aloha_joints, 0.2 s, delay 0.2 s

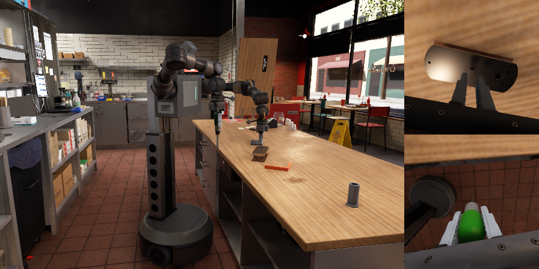R joints 126 44 -121 124 -71 18 -57, 451 -300 1037, 3 2 -100, 69 -73 0, 35. L joints 91 8 -109 70 -73 7 157, 595 107 865, 0 1 -100, -8 100 1, 16. Torso joints 731. Base. Camera 999 -1683 1272, -41 89 -19, 91 42 0
[1.594, 0.134, -1.901, 1.218, -1.279, 0.129, 2.746, 0.15, 2.204, 0.763, -2.109, 2.156, -1.231, 0.308, -0.997, 0.32, 0.731, 0.000, 0.000, 0.000]

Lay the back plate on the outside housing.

[1.603, 0.135, -1.896, 1.223, -1.288, 0.134, 2.748, 0.15, 2.206, 0.763, -2.108, 2.157, -1.232, 0.309, -0.996, 0.00, 0.731, 0.000, 0.000, 0.000]
